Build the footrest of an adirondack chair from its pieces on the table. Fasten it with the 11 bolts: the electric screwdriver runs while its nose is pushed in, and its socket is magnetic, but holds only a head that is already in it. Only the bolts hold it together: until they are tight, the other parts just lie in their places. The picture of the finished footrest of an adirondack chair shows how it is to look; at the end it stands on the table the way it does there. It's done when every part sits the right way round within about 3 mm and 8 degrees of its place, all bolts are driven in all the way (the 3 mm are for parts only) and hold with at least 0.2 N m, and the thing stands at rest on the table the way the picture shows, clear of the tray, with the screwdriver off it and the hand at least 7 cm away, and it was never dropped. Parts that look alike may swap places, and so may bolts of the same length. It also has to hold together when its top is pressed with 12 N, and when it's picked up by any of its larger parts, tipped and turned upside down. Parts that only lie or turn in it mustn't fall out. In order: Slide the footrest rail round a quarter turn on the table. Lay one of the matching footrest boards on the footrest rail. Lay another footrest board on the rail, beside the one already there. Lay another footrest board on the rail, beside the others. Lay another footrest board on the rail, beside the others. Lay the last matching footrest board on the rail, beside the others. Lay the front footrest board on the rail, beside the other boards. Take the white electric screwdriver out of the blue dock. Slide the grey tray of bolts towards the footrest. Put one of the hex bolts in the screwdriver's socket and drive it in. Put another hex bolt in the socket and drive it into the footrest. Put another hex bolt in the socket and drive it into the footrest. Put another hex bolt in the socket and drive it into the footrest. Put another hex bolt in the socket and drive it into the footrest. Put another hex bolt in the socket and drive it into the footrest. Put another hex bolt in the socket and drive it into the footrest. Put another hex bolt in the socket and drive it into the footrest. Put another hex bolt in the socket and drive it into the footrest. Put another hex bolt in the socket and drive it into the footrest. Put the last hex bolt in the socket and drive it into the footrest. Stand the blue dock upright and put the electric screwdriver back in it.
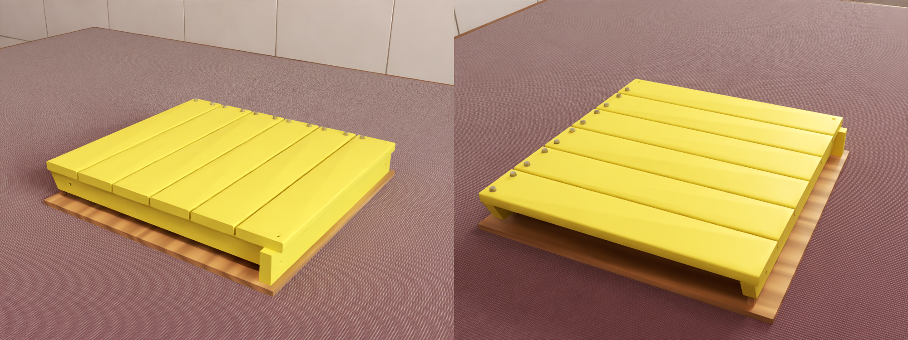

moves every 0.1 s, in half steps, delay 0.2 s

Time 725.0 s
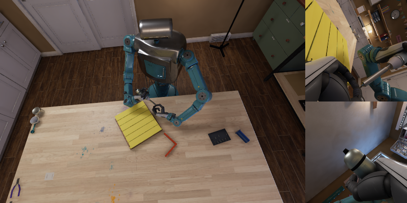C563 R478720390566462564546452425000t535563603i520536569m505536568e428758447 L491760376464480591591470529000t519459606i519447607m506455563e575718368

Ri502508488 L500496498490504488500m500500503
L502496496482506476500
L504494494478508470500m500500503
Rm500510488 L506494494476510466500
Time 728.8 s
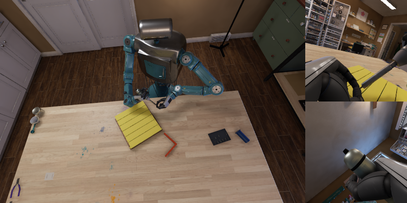C563 R478720390566462564546452425000t535563603i520537569m506536569e428758447 L491760373410543496503516599000t518458607i519449608m507455563e603724388

L504508500m500500501
Lt500496498
L502504498
L500500500m500500501
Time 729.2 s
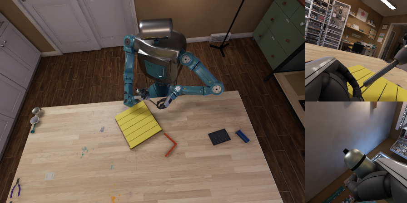C563 R478720390566462564546452425000t535563603i520537569m506536569e428758447 L492761373410543496503516599000t518458606i519449607m507455563e603724388

hold
hold
hold
hold
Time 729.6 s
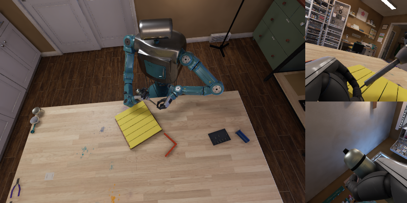C563 R478720390566462564546452425000t535563603i520537569m506536569e428758447 L492761373410543496503516599000t518458607i519449607m507455564e603724388

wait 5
L502502500
L504506498m500501501
L506508498
L506506498
Rm499510488
hold
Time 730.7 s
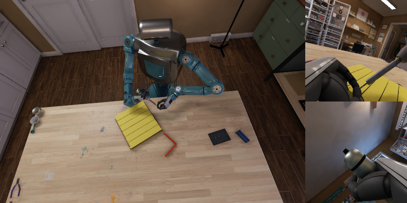C563 R478720390566462564546452425000t535563603i520537569m506536569e428758447 L493763372410543496503516599000t518458607i519449607m507456565e604724389

hold
Ri502509489
Rm500510487
hold
Rm501510487
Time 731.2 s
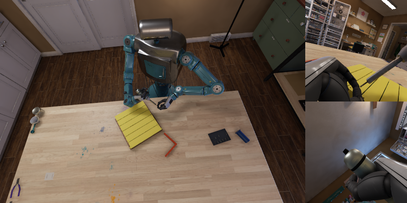C563 R478720390566462565546452425000t535563603i520537570m505536569e428758447 L493763372410544496503516599000t518458607i519449607m507456565e604724389

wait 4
Rm500510488
hold
Ri501508488
hold
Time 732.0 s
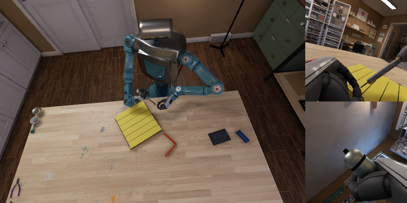C563 R478720390566462565546452425000t535563603i520537569m505536569e428758447 L493763372410543496503516599000t518458607i519449607m507456565e604724389

hold
hold
hold
hold
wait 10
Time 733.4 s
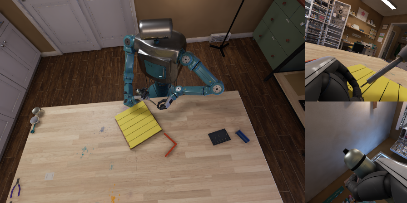C563 R478720390566462565546452425000t535563603i520537569m505536568e428758447 L493763372410543496503516599000t518458607i519449607m507456565e604724389

hold
hold
hold
hold
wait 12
